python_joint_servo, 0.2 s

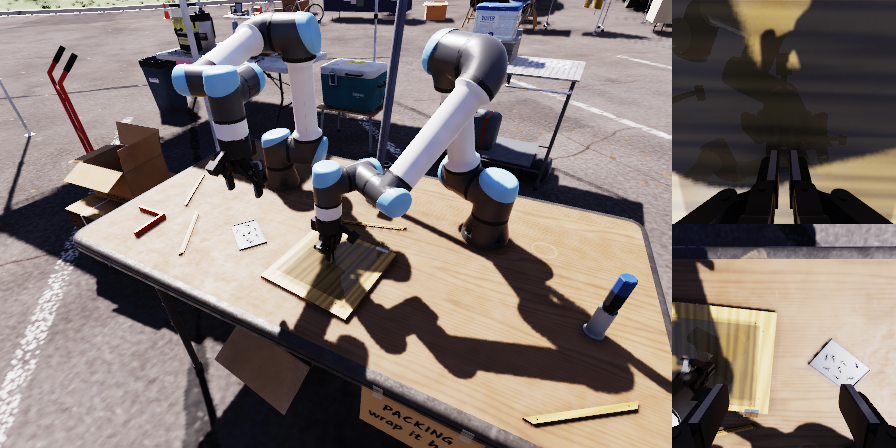R joints 14 5 93 97 90 14, 537 -165 296, 1 1 -100, 0 -100 -1, 85. L joints 33 19 114 132 90 -63, 431 24 60, 0 0 -100, 99 -10 0, 7. Camera 1122 430 773, -70 -39 -60, -47 88 -3
right.servo_j([0.241, 0.081, 1.618, 1.699, 1.571, 0.241])
right.gripper.move(0.085)
left.servo_j([0.568, 0.330, 1.984, 2.311, 1.571, -1.107])
left.gripper.move(0.007)

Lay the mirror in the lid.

left.servo_j([0.568, 0.338, 1.984, 2.319, 1.571, -1.108])
left.gripper.move(0.000)
